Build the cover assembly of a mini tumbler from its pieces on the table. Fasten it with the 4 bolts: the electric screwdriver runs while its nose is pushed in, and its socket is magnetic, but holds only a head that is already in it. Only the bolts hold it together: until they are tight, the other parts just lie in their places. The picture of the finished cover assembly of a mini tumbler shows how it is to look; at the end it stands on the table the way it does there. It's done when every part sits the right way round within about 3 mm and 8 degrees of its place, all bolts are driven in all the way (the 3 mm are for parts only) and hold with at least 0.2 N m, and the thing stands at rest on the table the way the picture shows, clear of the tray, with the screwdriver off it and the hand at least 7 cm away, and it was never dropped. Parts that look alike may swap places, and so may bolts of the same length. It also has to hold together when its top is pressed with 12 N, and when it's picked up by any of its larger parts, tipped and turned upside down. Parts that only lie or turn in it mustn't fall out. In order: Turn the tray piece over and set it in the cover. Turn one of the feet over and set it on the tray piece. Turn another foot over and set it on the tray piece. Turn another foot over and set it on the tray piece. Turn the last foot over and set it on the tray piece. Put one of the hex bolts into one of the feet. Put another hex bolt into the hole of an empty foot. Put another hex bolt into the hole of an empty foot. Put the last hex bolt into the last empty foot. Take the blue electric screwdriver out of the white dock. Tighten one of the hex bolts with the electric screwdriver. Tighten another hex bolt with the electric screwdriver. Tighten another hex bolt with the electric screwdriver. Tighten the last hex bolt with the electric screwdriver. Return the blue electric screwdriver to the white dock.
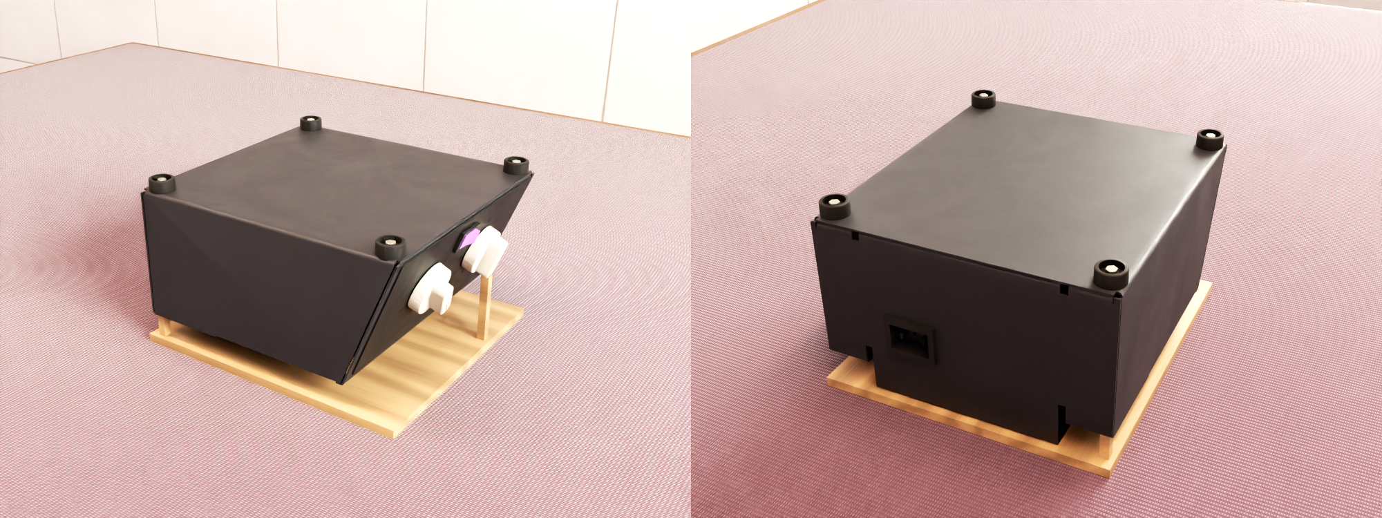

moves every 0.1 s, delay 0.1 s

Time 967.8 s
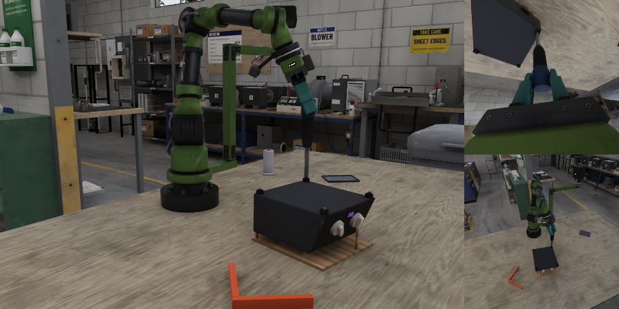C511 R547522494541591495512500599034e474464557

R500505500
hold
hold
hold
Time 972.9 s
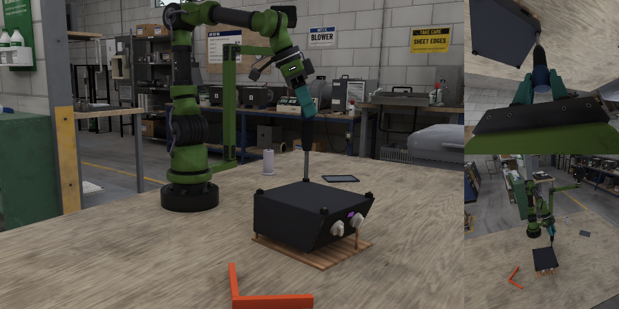C511 R547524494541591495512500599034e464463546

hold
hold
hold
hold
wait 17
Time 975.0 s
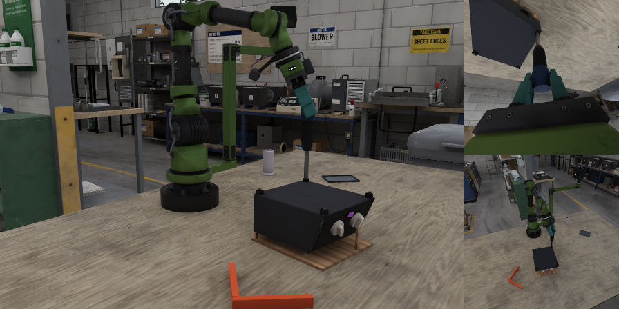C511 R547524494541591495512500599034e464463547

hold
hold
hold
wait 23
R500500500
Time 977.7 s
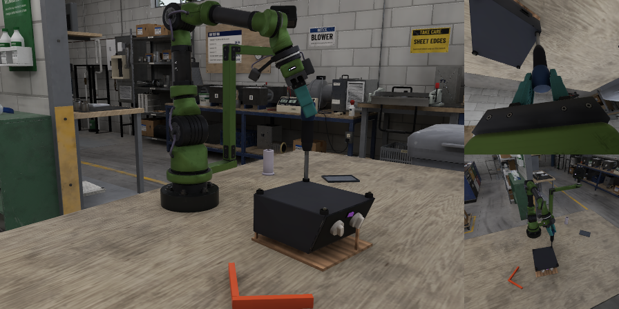C511 R547524494541591495512500599034e464463547

R500497500
R500491500
R499484499
R494480495
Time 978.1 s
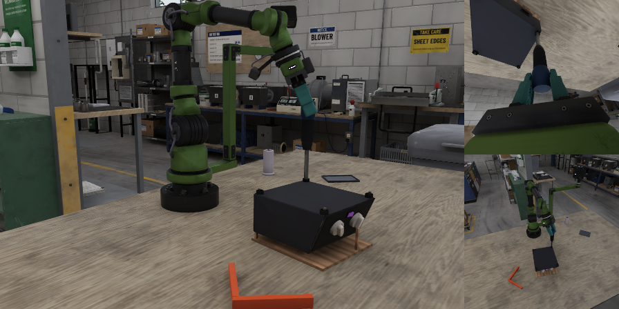C511 R547523494541591495512500599034e464463547

R488484489
R478488481
R470492473
R465495469
